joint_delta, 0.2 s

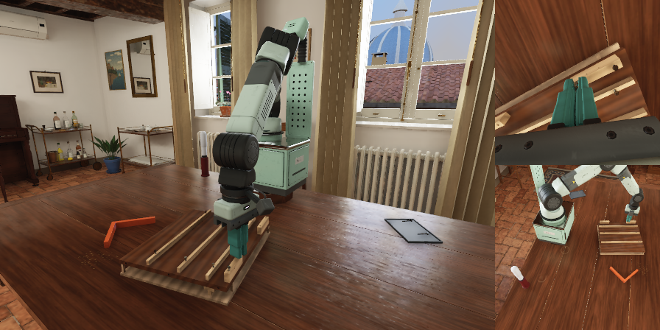R joints -39 62 -22 82 29 42 102, 508 215 79, -1 0 -100, 100 -10 -1, 6. Camera 928 534 406, -80 -55 -24, -57 82 -1

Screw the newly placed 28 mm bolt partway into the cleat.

R472511453502563512684494
